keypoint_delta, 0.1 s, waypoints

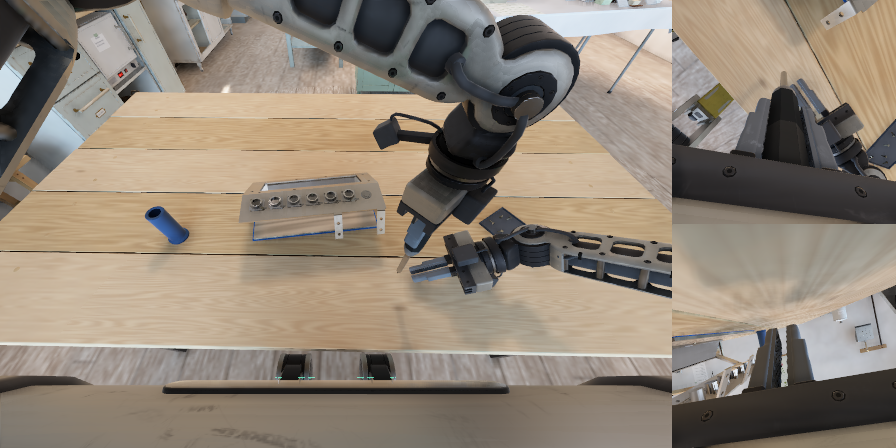R 171 454 189, -89 45 -7, 8 -1 -100, 7. L 126 285 186, -1 100 0, 74 1 68, 28. Base. Head 0 55. Camera 488, 0 82 57, 100 0 0

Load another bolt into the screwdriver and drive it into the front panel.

R526493510510518504506510496 L500470500480500481520500519 B500500501 E499498
